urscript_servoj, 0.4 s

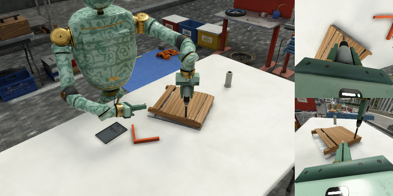R joints 41 10 -33 74 119 -76 107, 518 49 144, -1 98 -19, 95 7 31, 2. L joints 82 31 -63 69 115 -127 47, 600 253 196, 0 0 -100, -50 -87 0, 36. Torso joints 304. Base. Camera 1468 -292 893, -77 30 -57, 40 92 -6
servoj([0.7101, 0.1738, -0.5758, 1.2963, 2.0838, -1.3246, 1.8624]) # right
rq_move(251) # right
servoj([1.4318, 0.5469, -1.0937, 1.2033, 2.0079, -2.2155, 0.8275]) # left
rq_move(171) # left
set_torso([0.304])
set_base([0.000, 0.000, 0.0000])

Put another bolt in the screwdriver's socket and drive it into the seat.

servoj([0.7247, 0.1099, -0.6083, 1.1955, 2.1507, -1.2685, 2.0542]) # right
rq_move(255) # right
servoj([1.4242, 0.5444, -1.0924, 1.1997, 1.9964, -2.2072, 0.8188]) # left
rq_move(194) # left
